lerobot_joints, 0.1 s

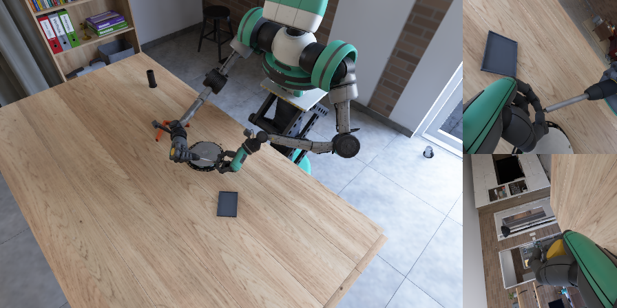R joints 50 12 -36 56 141 -42 37, 666 25 985, 3 77 64, 76 40 -51, 0, tips 35 64 103, 20 38 68, 5 36 67, -9 32 62, -22 31 59. L joints 29 39 -52 114 -3 -50 151, 536 42 830, 52 -78 -34, -67 -62 41, 0, tips 19 -41 105, 20 -54 107, 7 -45 63, -10 -43 56, -22 -42 51. Torso joints 229. Base. Camera 1036 639 1774, -46 -47 -75, -72 69 1
{"right_j1.pos": 49.6, "right_j2.pos": 11.6, "right_j3.pos": -35.8, "right_j4.pos": 55.8, "right_j5.pos": 141.3, "right_j6.pos": -41.7, "right_j7.pos": 36.9, "right_grip.pos": 0, "right_thumb_x.pos": 35.1, "right_thumb_y.pos": 63.7, "right_thumb_z.pos": 102.8, "right_index_x.pos": 20.2, "right_index_y.pos": 37.6, "right_index_z.pos": 67.5, "right_middle_x.pos": 5.5, "right_middle_y.pos": 36.3, "right_middle_z.pos": 67.2, "right_ring_x.pos": -9.0, "right_ring_y.pos": 32.4, "right_ring_z.pos": 62.4, "right_little_x.pos": -21.9, "right_little_y.pos": 31.5, "right_little_z.pos": 59.3, "left_j1.pos": 28.6, "left_j2.pos": 39.3, "left_j3.pos": -52.0, "left_j4.pos": 114.3, "left_j5.pos": -3.2, "left_j6.pos": -50.2, "left_j7.pos": 150.7, "left_grip.pos": 0, "left_thumb_x.pos": 19.1, "left_thumb_y.pos": -41.3, "left_thumb_z.pos": 105.3, "left_index_x.pos": 19.6, "left_index_y.pos": -54.0, "left_index_z.pos": 106.6, "left_middle_x.pos": 6.5, "left_middle_y.pos": -44.7, "left_middle_z.pos": 62.8, "left_ring_x.pos": -9.9, "left_ring_y.pos": -43.4, "left_ring_z.pos": 55.7, "left_little_x.pos": -21.9, "left_little_y.pos": -42.1, "left_little_z.pos": 51.2, "t1.pos": 229.3, "forward.pos": 0.0, "left.pos": 0.0, "turn_left.pos": 0.0}

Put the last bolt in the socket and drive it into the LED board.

{"right_j1.pos": 49.6, "right_j2.pos": 11.8, "right_j3.pos": -36.0, "right_j4.pos": 56.1, "right_j5.pos": 141.2, "right_j6.pos": -41.4, "right_j7.pos": 37.3, "right_grip.pos": 0, "right_thumb_x.pos": 34.4, "right_thumb_y.pos": 65.1, "right_thumb_z.pos": 102.0, "right_index_x.pos": 20.2, "right_index_y.pos": 44.6, "right_index_z.pos": 57.5, "right_middle_x.pos": 5.1, "right_middle_y.pos": 44.5, "right_middle_z.pos": 60.4, "right_ring_x.pos": -10.2, "right_ring_y.pos": 42.7, "right_ring_z.pos": 51.8, "right_little_x.pos": -21.1, "right_little_y.pos": 41.5, "right_little_z.pos": 49.4, "left_j1.pos": 28.7, "left_j2.pos": 39.1, "left_j3.pos": -52.1, "left_j4.pos": 114.1, "left_j5.pos": -3.2, "left_j6.pos": -50.3, "left_j7.pos": 150.6, "left_grip.pos": 0, "left_thumb_x.pos": 19.3, "left_thumb_y.pos": -46.3, "left_thumb_z.pos": 102.3, "left_index_x.pos": 20.1, "left_index_y.pos": -49.4, "left_index_z.pos": 104.0, "left_middle_x.pos": 6.5, "left_middle_y.pos": -44.6, "left_middle_z.pos": 63.0, "left_ring_x.pos": -10.0, "left_ring_y.pos": -43.7, "left_ring_z.pos": 55.5, "left_little_x.pos": -21.3, "left_little_y.pos": -41.3, "left_little_z.pos": 51.4, "t1.pos": 229.4, "forward.pos": 0.0, "left.pos": 0.0, "turn_left.pos": 0.0}
